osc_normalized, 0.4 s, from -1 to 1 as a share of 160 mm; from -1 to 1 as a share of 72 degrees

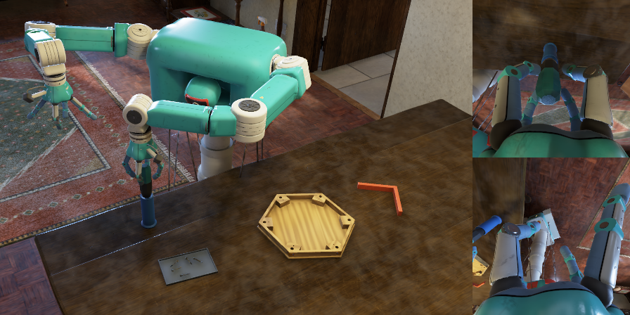R 439 -305 285, 0 0 -100, -91 -42 0, 49, tips 0 -31 123, 93 0 111, 0 31 123, -95 0 110. L 459 -18 193, 0 0 -100, 95 31 0, 49, tips 0 31 123, 30 0 123, 0 -31 123, -30 0 123. Base. Camera 1441 665 1104, -75 -31 -58, -40 92 4

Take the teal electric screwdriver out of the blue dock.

[0.000, 0.000, 0.000, 0.000, 0.000, 0.000, 0.23, 0.000, 0.000, 0.000, 0.000, 0.000, 0.000, 0.000, 0.000, 0.000, 0.000, 0.000, 0.000, -0.006, 0.004, -0.217, 0.000, 0.000, 0.000, 0.18, 0.000, 0.000, 0.000, 0.000, 0.000, 0.000, 0.000, 0.000, 0.000, 0.000, 0.000, 0.000, 0.000, 0.000, 0.000]
